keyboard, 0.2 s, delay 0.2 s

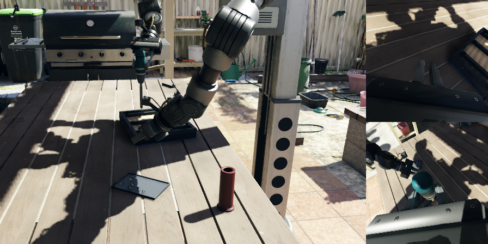R -153 250 1292, -17 65 -74, -97 -1 22, 36. L -146 462 1102, -68 62 39, 50 0 87, 14. Base. Camera 543, 1 34 94, 100 -2 0

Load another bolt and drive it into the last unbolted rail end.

R> d16 f1 w42 q5 x36 L> d1 f9 s47 k7 l13 x2
